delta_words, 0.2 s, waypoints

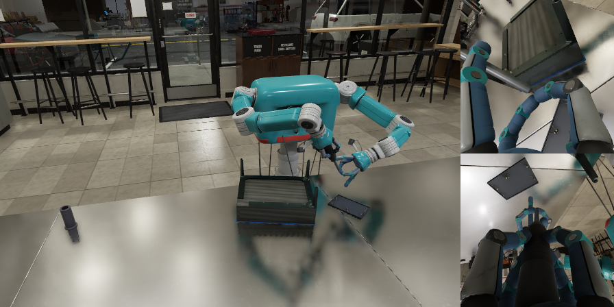R 365 515 1029, 51 79 35, 32 -55 77, 25, tips 0 -19 122, 18 0 122, 0 20 122, -19 0 122. L 436 640 1078, -87 49 -7, -12 -8 99, 0, tips 0 5 110, 75 0 122, 0 -6 110, -84 0 118. Base. Camera 793, -1 45 89, 100 3 0

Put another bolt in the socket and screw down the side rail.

R up 2 tipaway 0 close 14t501524486i465504475m503463471r532504478 L up 2 near 2 tipnear 1 ccw 4 tipright 1t500496497i501500500m500507495r499500499 B500500500
